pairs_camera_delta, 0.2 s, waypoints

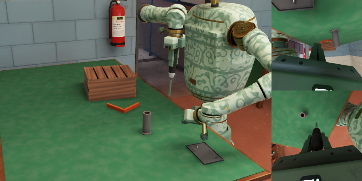R 168 -125 1391, -2 93 37, 58 -29 76, 31. L 217 136 1371, -35 25 90, -93 -20 -30, 2. Base. Camera 741, 2 -93 -37

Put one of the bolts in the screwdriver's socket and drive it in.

R: position x=+0 y=-1 z=+0 grip=-31 | L: position x=-13 y=-19 z=+16 rotation rx=+11.2 ry=-1.9 rz=-1.2 grip=+2
